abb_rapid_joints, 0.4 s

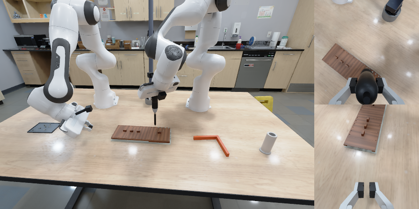R joints 20 19 -19 140 62 58 27, 464 -262 79, -19 67 -72, 97 24 -4, 9. L joints 39 -5 -5 143 35 60 -134, 361 69 216, -44 -31 -85, -57 82 0, 33. Camera 1050 144 532, -88 -8 -46, -9 100 -1
T_ROB_R: MoveAbsJ [19.7,18.7,-19.1,140.4,61.7,57.8,26.5], vmax, fine, tool0;
T_ROB_R: g_MoveTo 9.4;
T_ROB_L: MoveAbsJ [38.7,-4.6,-5.2,142.9,34.6,59.8,-134.1], vmax, fine, tool0;
T_ROB_L: g_MoveTo 33.0;

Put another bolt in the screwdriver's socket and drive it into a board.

T_ROB_R: MoveAbsJ [18.3,19.2,-25.3,139.0,46.4,51.4,28.3], vmax, fine, tool0;
T_ROB_R: g_MoveTo 9.7;
T_ROB_L: MoveAbsJ [38.7,-4.8,-5.2,142.9,34.6,59.7,-133.9], vmax, fine, tool0;
T_ROB_L: g_MoveTo 1.4;
